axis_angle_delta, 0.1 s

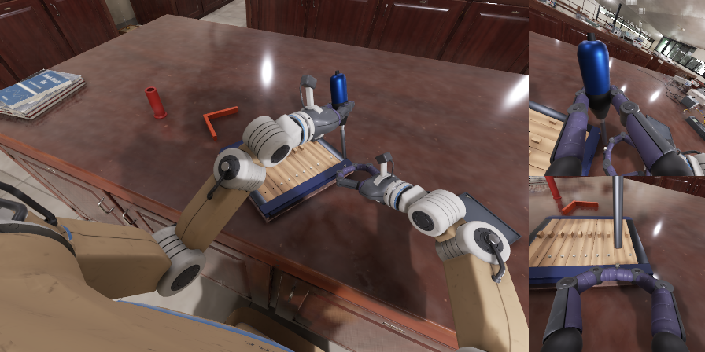R 558 49 72, 51 76 -40, 83 -56 0, 0, tips 0 -6 130, 0 4 130. L 579 84 240, 91 -39 -11, -31 -84 45, 24, tips 0 -7 151, 0 -48 156. Base. Head 28 50. Camera 95 40 538, 56 30 -77, 47 -88 0

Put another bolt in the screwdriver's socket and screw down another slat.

right position: 0.0 -0.1 0.0; rotation: 0.98 0.12 0.13 0.1; thumb: 0.0 0.1 0.0; index: 0.0 -0.3 -0.2
left position: 0.0 -0.2 0.1; rotation: 0.97 -0.24 -0.03 0.2; gripper: 1.0; thumb: 0.0 -5.3 -4.7; index: 0.0 7.5 -1.8
base: 0.2 -3.5 5.7
